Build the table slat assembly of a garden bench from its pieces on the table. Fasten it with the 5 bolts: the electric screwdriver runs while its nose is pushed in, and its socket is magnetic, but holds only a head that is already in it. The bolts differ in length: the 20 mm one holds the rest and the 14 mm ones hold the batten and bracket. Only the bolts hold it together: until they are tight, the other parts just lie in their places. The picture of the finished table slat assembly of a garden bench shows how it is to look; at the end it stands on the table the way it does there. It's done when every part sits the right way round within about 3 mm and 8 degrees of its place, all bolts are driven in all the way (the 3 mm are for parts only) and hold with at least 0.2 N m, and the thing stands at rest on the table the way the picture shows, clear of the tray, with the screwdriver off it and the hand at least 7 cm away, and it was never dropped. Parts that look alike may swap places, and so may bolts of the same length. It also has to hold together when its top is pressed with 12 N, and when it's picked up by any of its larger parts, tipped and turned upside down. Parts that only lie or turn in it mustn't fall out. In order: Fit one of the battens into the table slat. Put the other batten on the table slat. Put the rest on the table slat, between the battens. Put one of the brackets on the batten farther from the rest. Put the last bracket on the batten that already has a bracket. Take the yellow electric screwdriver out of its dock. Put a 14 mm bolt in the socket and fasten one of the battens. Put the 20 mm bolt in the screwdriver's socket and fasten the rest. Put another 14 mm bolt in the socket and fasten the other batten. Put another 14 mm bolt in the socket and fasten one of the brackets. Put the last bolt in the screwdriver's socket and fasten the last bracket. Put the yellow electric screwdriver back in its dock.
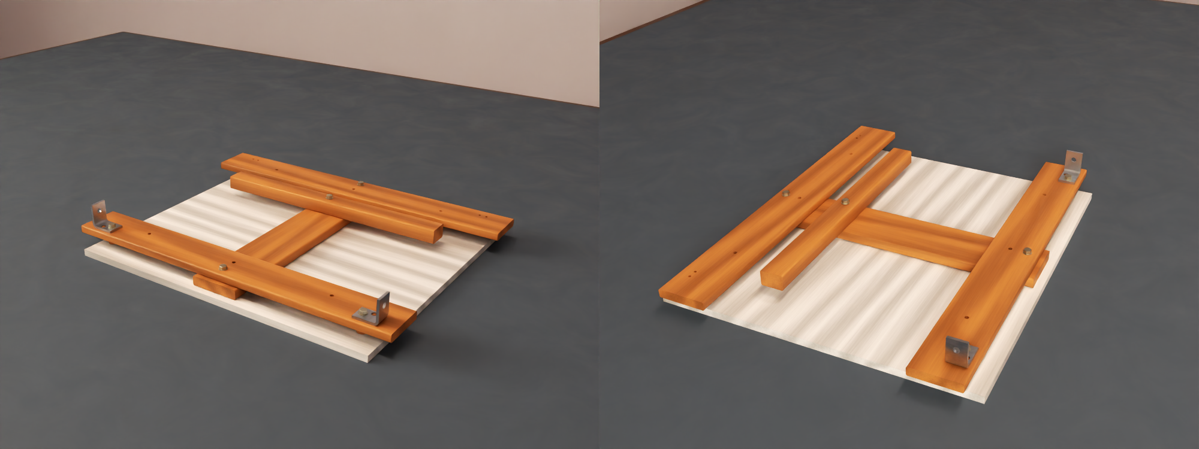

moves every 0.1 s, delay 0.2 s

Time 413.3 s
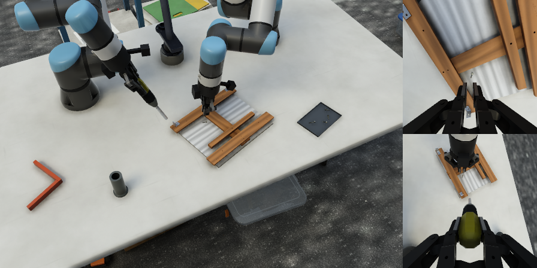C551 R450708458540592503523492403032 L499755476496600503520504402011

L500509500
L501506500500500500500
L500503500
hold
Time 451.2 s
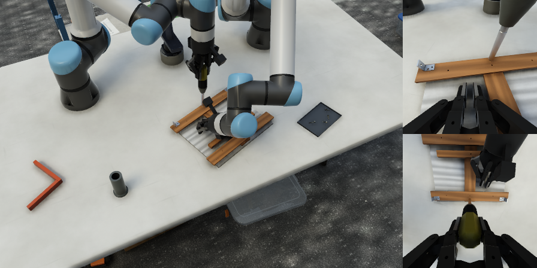C551 R497726494500600499428499431032 L497767473457566561582500557011

hold
hold
hold
hold
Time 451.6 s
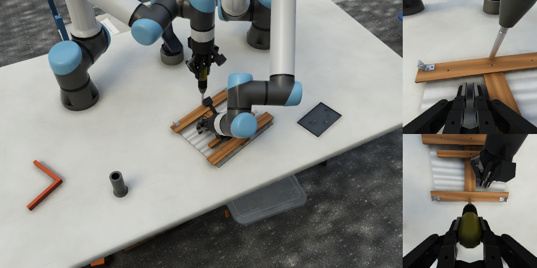C551 R497726494500600499428499431032 L497767473457566561582500557011

hold
R500504500
hold
hold
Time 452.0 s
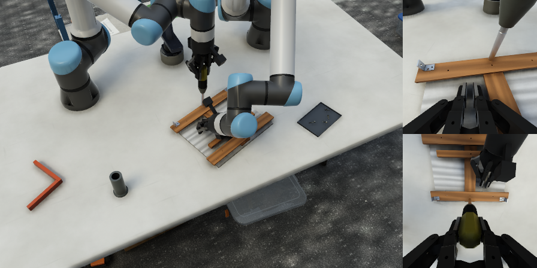C551 R497726494500600499428499431032 L497767473457566561582500557011

hold
hold
R499504500
hold
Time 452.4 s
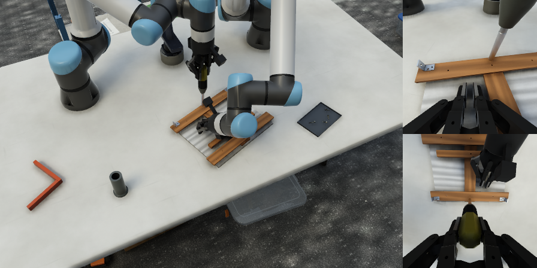C551 R497726494500600499428499431032 L497767473457566561582500557011

hold
R500504500
hold
hold
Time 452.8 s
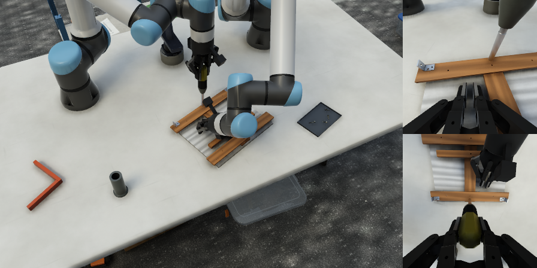C551 R497726493500600499428499431032 L497767473457566561582500557011

hold
hold
R500504500
hold
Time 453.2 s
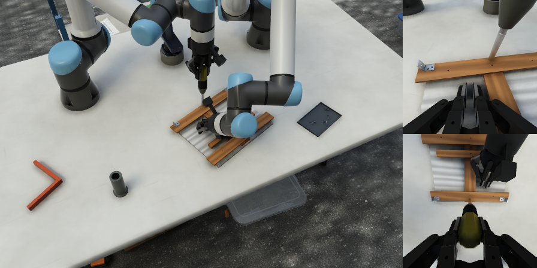C551 R497727494500600499428499431032 L497767473457566561582500557011

hold
hold
hold
hold
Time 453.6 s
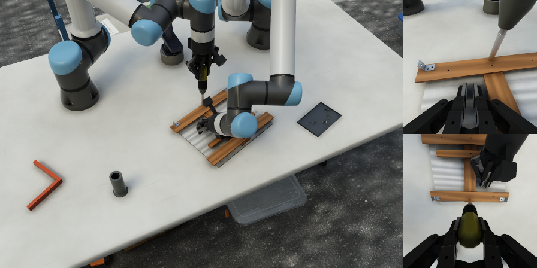C551 R497727493500600499428499431032 L497767473457566561582500557011

R500504500
hold
hold
hold
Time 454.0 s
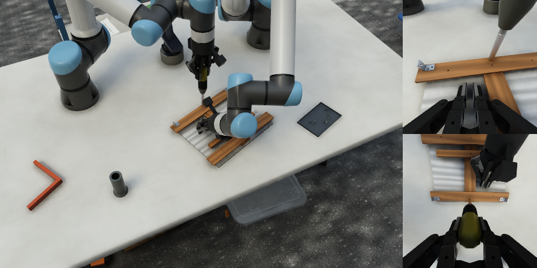C551 R497727493499600499428499431032 L497767473457566561582500557011

R499504500
hold
hold
R500504500
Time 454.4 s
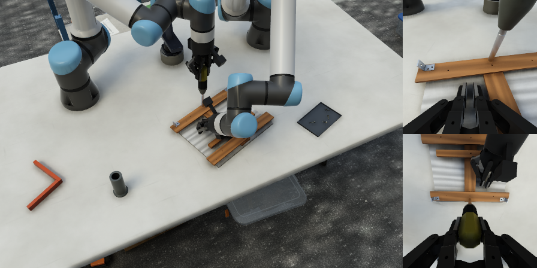C551 R497727493500600499428500431032 L497767473457566561582500557011

hold
hold
hold
hold
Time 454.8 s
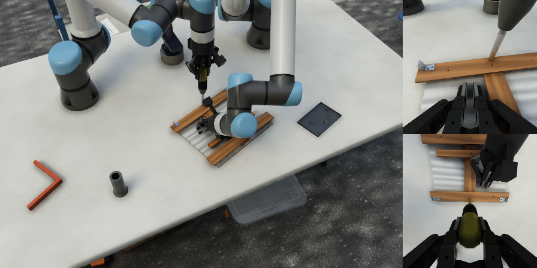C551 R497727493500600499428499431032 L497767473457566561582500557011

hold
hold
hold
hold
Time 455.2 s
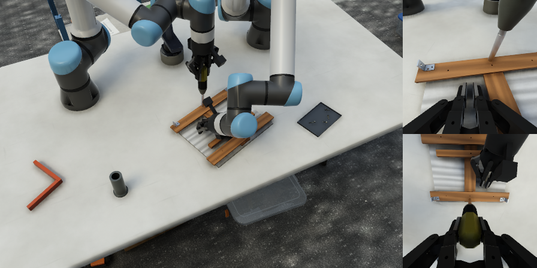C551 R497727493500600499428499431032 L497767473457566561582500557011

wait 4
R500503500
R500501500
R500500500
R500499500
R500498500
R500497500
R500495500
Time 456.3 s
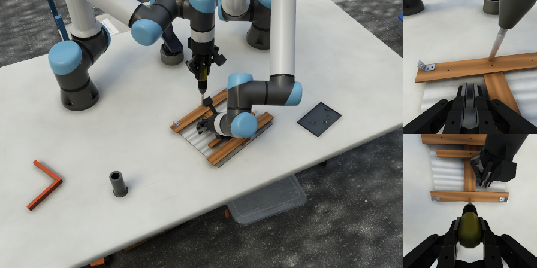C551 R497726493500600499428499431032 L497767473457566561582500557011

R500493500
R500491500
R500491500
R500491500
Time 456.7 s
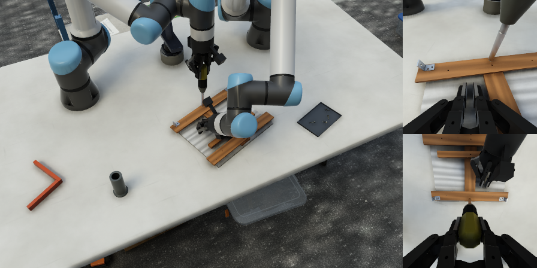C551 R497724493500600499428499431032 L497767473457566561582500557011

R500491500
R500492500
R500493500
hold
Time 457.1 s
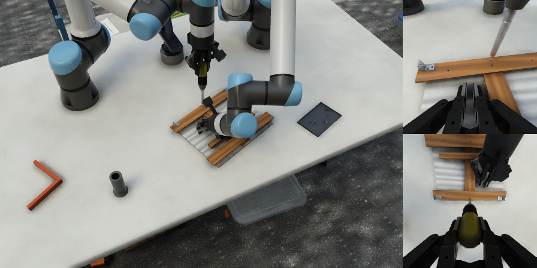C551 R497721493500600499428499431032 L497767473457566561582500557011

R500498500
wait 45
L500500500
L500498500
L501495499
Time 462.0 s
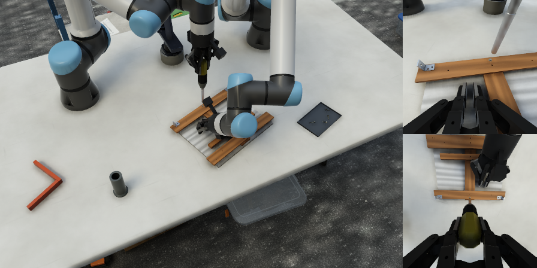C551 R497720493500600499428499431032 L497767473457566561582500557011

L504488497499501500500
L512483496497504501500
L525480497494511502500
L536480498492518504500
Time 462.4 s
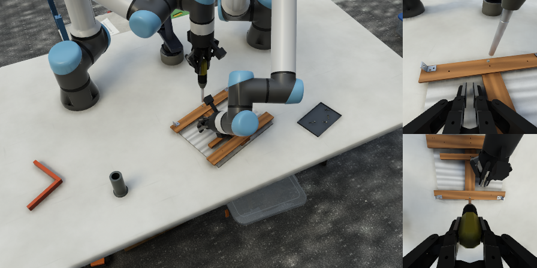C551 R497720494500600499428499431032 L499762472459568561584502555011

L542482499490522504500
L544486501489523504500
L545489501489524504500
L545493501489525504500
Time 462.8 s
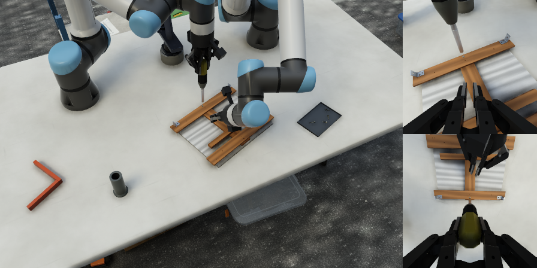C551 R497720494500600499428499431032 L517755472472574561595514527011

L546495501488525504500
L546495502488525504500
L545496503488525504500
L544497503488525504500
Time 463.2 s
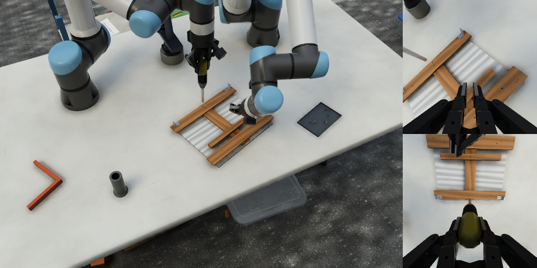C551 R497720493500600499428500431032 L537752472487583554597522488011

L545499502487525504500
L545501502487525504500
L545501501487525504500
L544500501488525504500
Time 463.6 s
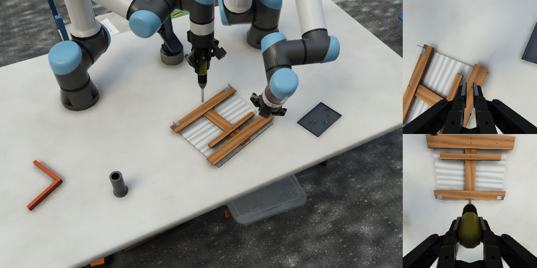C551 R497720493500600499428500431032 L556751473498591540583524450011

L545500501487525504500
L544502502487524504500
L545504503487525504500
L544507503487525504500
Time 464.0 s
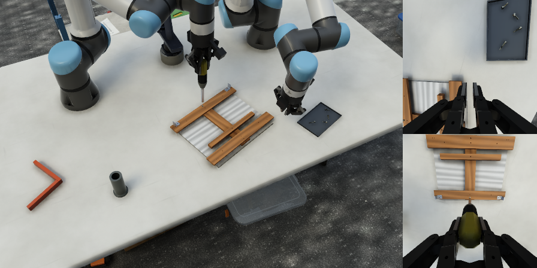C551 R497720493500600499428500431032 L575752473502597523558517420011

L540511503488523503500
L536515503489521503500
L526518502492516502500
L516517501495509501500
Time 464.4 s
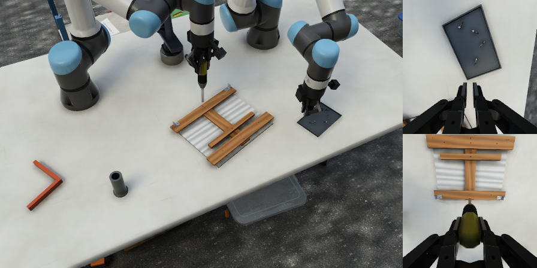C551 R497720493500600499428500431032 L593756474501600505526504404011

L506514500497504501500
L501510500499501500500
L500506500
L500504500
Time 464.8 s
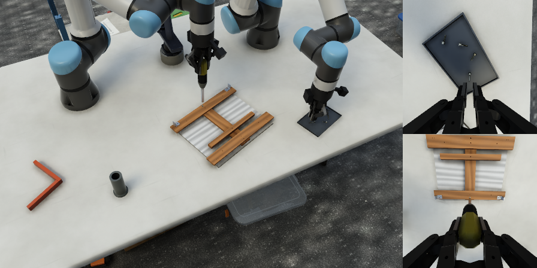C551 R497720494500600499428499431032 L597762474499600500518500402011

hold
L500501500
hold
hold
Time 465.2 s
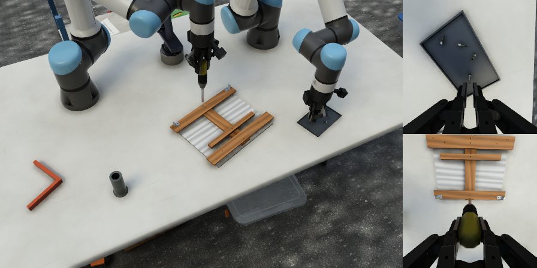C551 R497720493500600499428499431032 L597763474500600500518500402011

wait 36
L500501500
L500502501500501500500
L500505501500502500500
L500508501500503500500
L500509500500503500500
L500507500
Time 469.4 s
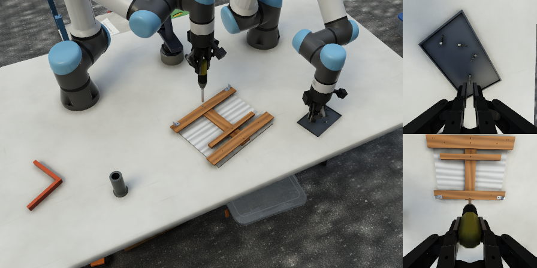C551 R497720493500600499428499431032 L597765475500600500516500401011

L500505500
L500503500
L500503500
L500503500
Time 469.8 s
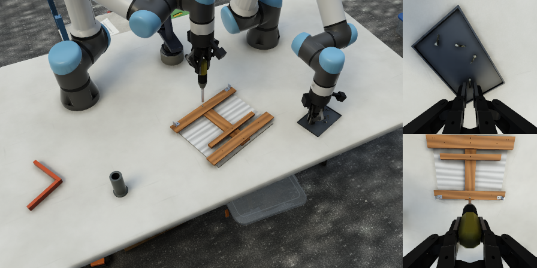C551 R497720494500600499428499431032 L597768475500600500514500401011

hold
L500500500500500500489
hold
hold
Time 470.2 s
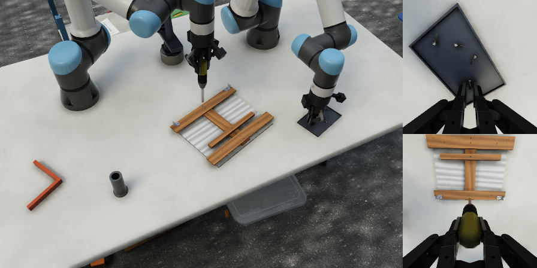C551 R497720493500600499428499431032 L597768475500600500514500401011

hold
hold
hold
hold
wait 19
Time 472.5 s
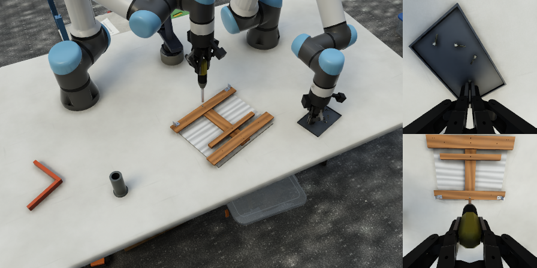C551 R497720493500600499428499431032 L597768475500600500514500401002

R500498500 L500499500
R500496499 L500498500
R503493496502500501500 L500494500
R506491492504500501500 L499489501
R512490485507500502500 L493486506498504498500
R519488477510500503500 L485484512496509495500
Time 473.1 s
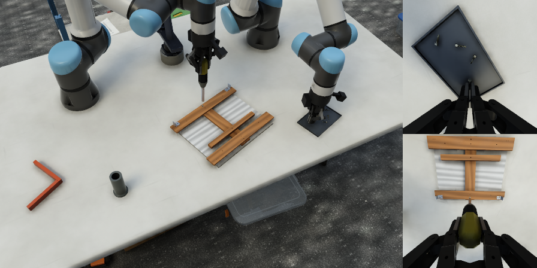C551 R498717492499600502428501431032 L597766475500600500514500401002

R524489472513500504500 L475486519495514491500
R526491468514500504500 L467489523494517489500
R526492467515500504500 L462492525493520488500
R526492467515501504500 L460494524492521488500
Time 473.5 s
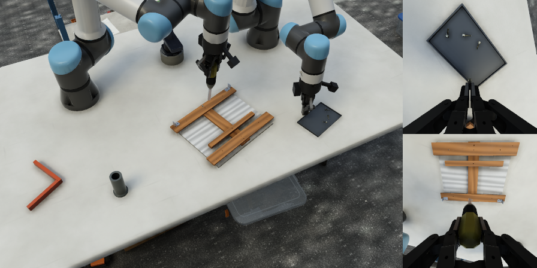C551 R507713480494598520428509432032 L586760482511599491494492400002

R526493468515501504500 L459497521492521488500
R525495468515500504500 L458498518492521487500
R522497472514500503500 L457498515492521487500
R518499478512500503500 L456498511492521488500
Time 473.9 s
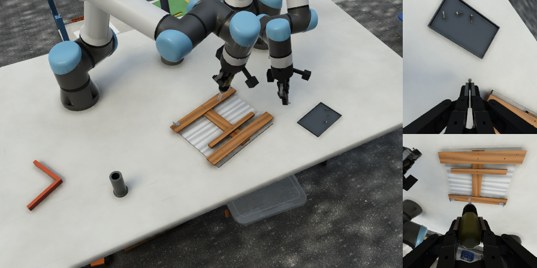C551 R518710466488591541426520435032 L569758492524593474461484409002

R513503487508500502500 L455498507492522488500
R506506496505500501500 L455498503492522488500
R502505502 L455498499491522488500
R501503502 L455499496491522488500
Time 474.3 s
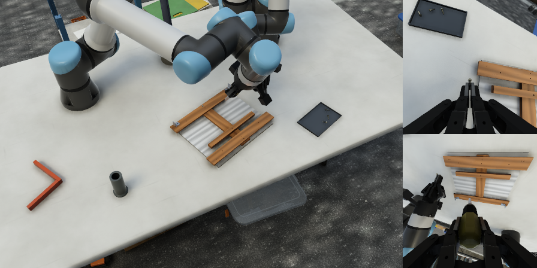C551 R524711460486585551426525438032 L552756496529585456435484426002

R500501501 L453498493491522487500
L453496489491521487500
L457494486492519489500
L465493485494516491500
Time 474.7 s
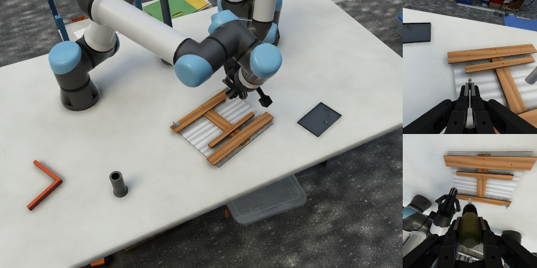C551 R524712461486584552426526438032 L529754494527571435411493456002

L475493486496512494500
L486493489497508497500
L493494493498505498500
L497496496
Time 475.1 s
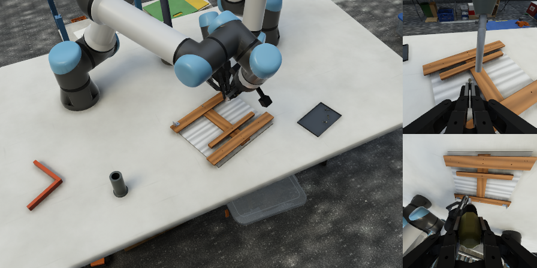C551 R524712461486584552426526438032 L518751489521564426404500473002

hold
L500499499
hold
L500500500
hold
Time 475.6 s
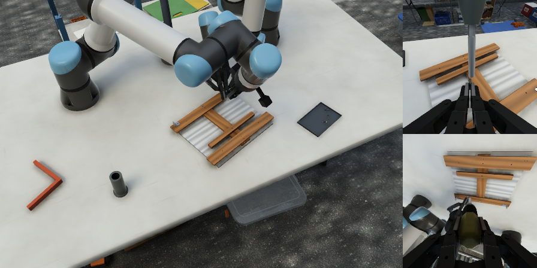C551 R524712461486584552426526438032 L517750488520563425403500475002

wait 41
L499499499
hold
L499498498
L499497498
L500497499
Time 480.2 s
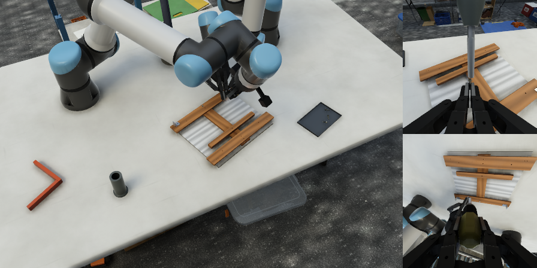C551 R524712461486584552426526438032 L517749487520563425403501474002

L500498499
L500499499
L500499499
L501498499
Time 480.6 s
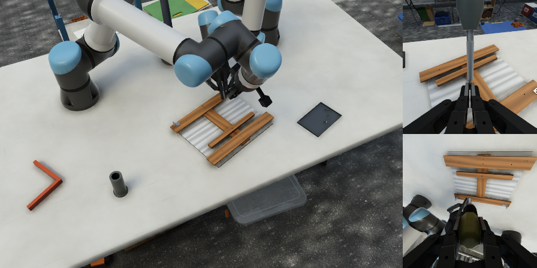C551 R524712461486584552426526438032 L517748487520563425403500475002

L501498499
R500500500501497499500
R500500500501493496500 L500499499
R499500501502490494500
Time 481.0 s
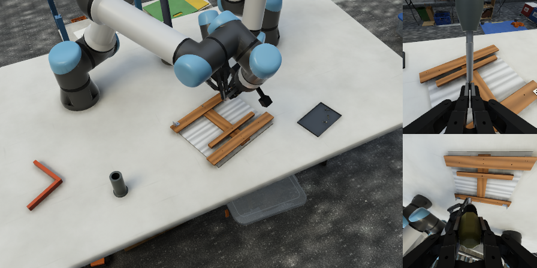C551 R524712461486584552426526438032 L517748486520563425403500475002

R499499500502489494500
R500499500502489494500
R500500500502490494500
R500500500501493496500
